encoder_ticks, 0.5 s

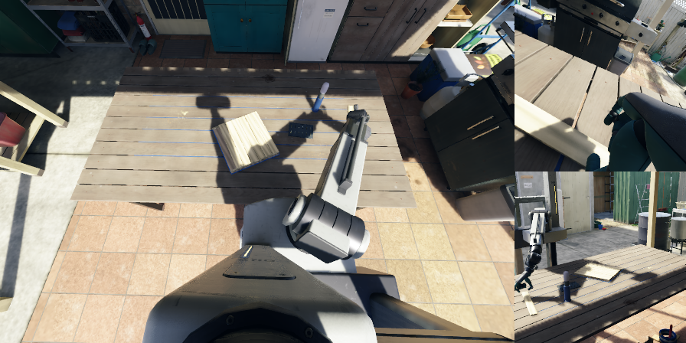R joints 29 71 115 -35 -54 93, 583 -376 38, 23 3 -97, -18 -98 -7, 25, tips 16 17 106, 16 79 105, 6 36 87, -8 31 78, -18 32 70. Torso joints 690. Base. Camera 9 172 884, 36 1 -93, 3 -100 0
2373,2857,115,1652,1429,3110,25,16,17,106,16,79,105,6,36,87,-8,31,78,-18,32,70,690,0,0,2048

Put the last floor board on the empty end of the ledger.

2341,2905,262,1654,1182,2961,25,16,17,106,16,79,105,6,36,87,-8,31,77,-18,32,71,690,0,0,2048
